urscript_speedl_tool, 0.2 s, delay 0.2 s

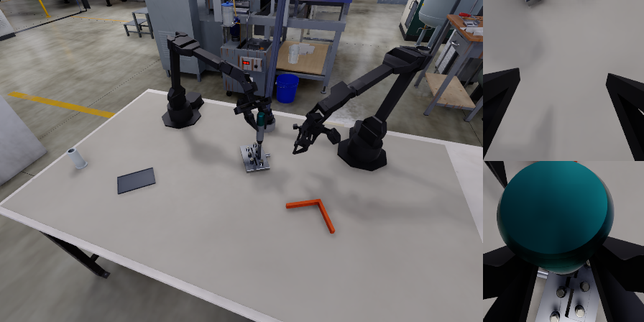R 63 549 730, 32 74 -59, -88 1 -47, 31. L 211 625 698, -30 95 10, 34 1 94, 66. Camera 738, -1 71 71, 100 2 0

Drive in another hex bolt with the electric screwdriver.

speedl(in_tool([-0.003, -0.005, 0.002, 0.01, 0.00, -0.05]), a=5) # right
rq_move(156) # right
speedl(in_tool([0.000, 0.000, 0.000, 0.00, 0.00, 0.00]), a=5) # left
rq_move(0) # left
